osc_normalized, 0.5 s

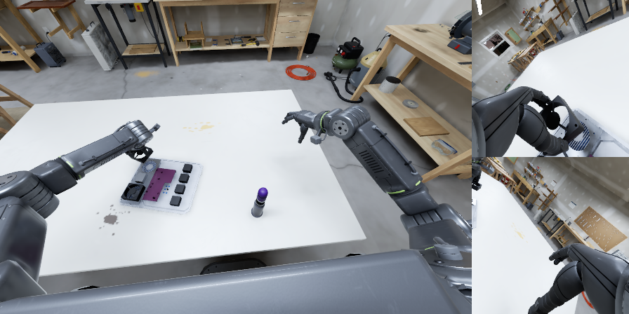R 542 -260 1007, 23 11 -97, 88 41 26, 80, tips 12 -7 104, 20 85 105, 5 85 105, -8 33 56, -18 33 50. L 601 349 883, 5 3 -100, -48 -88 -5, 61, tips 12 -4 105, 20 -78 105, 6 -78 106, -8 -36 47, -18 -36 43. Base. Head -6 54. Camera 127 -8 1450, 58 -6 -81, -10 -99 0

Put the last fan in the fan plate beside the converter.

[0.000, 0.000, 0.000, 0.000, 0.000, 0.000, -0.98, 0.000, 0.000, 0.000, 0.000, 0.000, 0.000, 0.000, 0.000, 0.000, 0.000, 0.000, 0.000, 0.000, 0.000, 0.000, -0.018, 0.044, -0.349, -0.027, 0.049, 0.259, -0.15, 0.000, 0.000, 0.000, 0.000, 0.000, 0.000, 0.000, 0.000, 0.000, 0.000, 0.000, 0.000, 0.000, 0.000, 0.000, 0.000, 0.000, 0.000, 0.000, 0.000]
